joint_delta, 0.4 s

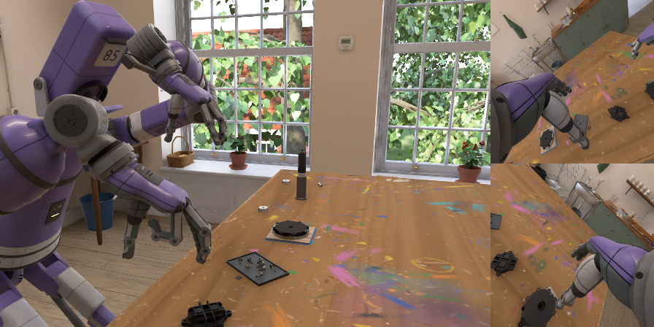R joints 109 64 -47 98 78 -85 12, 567 -322 1000, 0 -1 -100, 96 28 -1, 94, tips 15 -8 124, 24 101 125, 6 102 125, -10 40 66. L joints 141 10 -62 97 72 -115 78, 483 -45 1122, 0 0 -100, -100 0 0, 96, tips 15 12 123, 21 -106 124, 4 -106 125, -13 -107 122. Torso joints 306. Base. Camera 853 -791 1256, -31 92 -22, 95 32 -1

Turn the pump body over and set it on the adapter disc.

R425494486446530552351467t500517501i500481500m500480500r500500500 B500500500
